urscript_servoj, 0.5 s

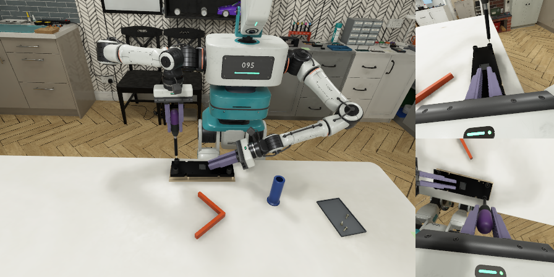R joints 118 72 -102 132 -73 96 55, 321 -281 208, 1 0 -100, 9 -100 0, 31. L joints 66 30 -105 106 98 -9 141, 349 -137 52, 0 -91 -42, -100 0 -1, 14. Torso joints 315. Base. Camera 1098 -203 718, -81 5 -58, 3 100 4
servoj([2.0672, 1.2510, -1.7748, 2.2953, -1.2803, 1.6676, 0.9566]) # right
rq_move(193) # right
servoj([1.1542, 0.5191, -1.8253, 1.8586, 1.7182, -0.1510, 2.4540]) # left
rq_move(227) # left
set_torso([0.315])
set_base([0.000, 0.000, 0.0000])

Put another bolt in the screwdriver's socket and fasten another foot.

servoj([2.0860, 1.2506, -1.8453, 2.3100, -1.3108, 1.6227, 0.9583]) # right
rq_move(213) # right
servoj([1.1689, 0.5189, -1.8384, 1.8630, 1.7073, -0.1457, 2.4745]) # left
set_torso([0.313])
set_base([0.000, 0.000, 0.0003])
